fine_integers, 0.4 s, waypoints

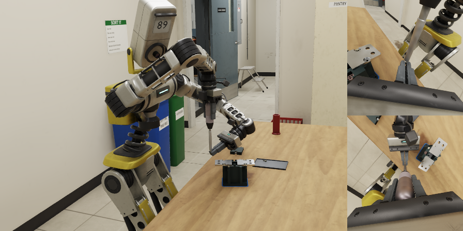R 264 125 266, 0 0 -100, 87 -49 0, 35. L 271 133 96, -58 -70 -42, -77 63 1, 3. Base. Camera 789 -1313 667, -42 87 -25, 90 42 -6
26406,12497,26558,27104,15881,-47,3483,27069,13339,9580,8820,-18501,5494,282,0,0,0

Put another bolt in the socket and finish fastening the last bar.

26408,12514,25745,27073,15880,-10,2166,27065,13300,9729,8794,-18464,5519,26,-1,-2,-4
